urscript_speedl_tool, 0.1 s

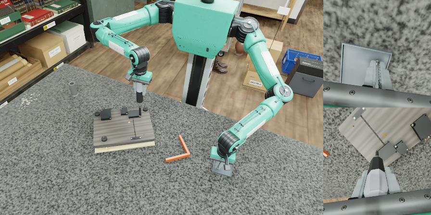R -67 747 885, 0 100 0, -95 0 32, 32. L 336 975 609, 1 100 3, -97 0 26, 7. Base. Camera 1751, 4 69 72, 100 -6 0

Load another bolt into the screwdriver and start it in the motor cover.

speedl(in_tool([-0.004, 0.000, 0.011, 0.00, 0.00, 0.00]), a=5) # right
rq_move(204) # right
speedl(in_tool([0.000, 0.000, 0.000, 0.00, 0.00, 0.00]), a=5) # left
rq_move(236) # left
set_base([0.000, 0.000, 0.00])
